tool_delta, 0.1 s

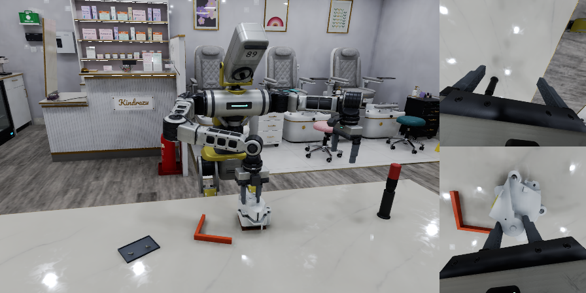R 120 528 897, 0 100 0, 97 0 23, 42. L 479 391 1013, -1 100 0, -19 0 98, 110. Base. Camera 645, 1 34 94, 100 -1 0

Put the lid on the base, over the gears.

R501499500500500500490 L500500500 B500500500
